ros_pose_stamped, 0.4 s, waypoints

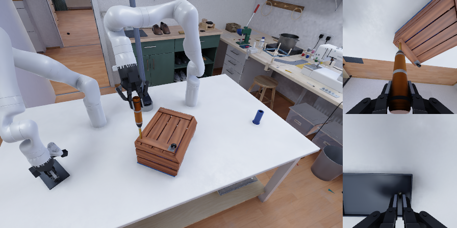R 409 -546 28, 0 0 -100, 85 53 0, 8. L 432 -129 377, 49 6 -87, -14 99 -1, 31. Camera 1016 -216 807, -71 29 -64, 36 93 3
right_pose: {position: {x: 0.4086, y: -0.5463, z: 0.0282}, orientation: {x: -0.487, y: -0.874, z: -0.001, w: 0.000}}
right_gripper: {position: 0.0080}
left_pose: {position: {x: 0.4325, y: -0.1288, z: 0.3774}, orientation: {x: -0.068, y: 0.965, z: 0.013, w: 0.252}}
left_gripper: {position: 0.0306}

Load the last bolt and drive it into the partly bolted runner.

right_pose: {position: {x: 0.4088, y: -0.5466, z: 0.0272}, orientation: {x: -0.487, y: -0.874, z: -0.001, w: 0.000}}
right_gripper: {position: 0.0000}
left_pose: {position: {x: 0.4321, y: -0.1287, z: 0.3725}, orientation: {x: -0.066, y: 0.966, z: 0.018, w: 0.248}}
left_gripper: {position: 0.0011}
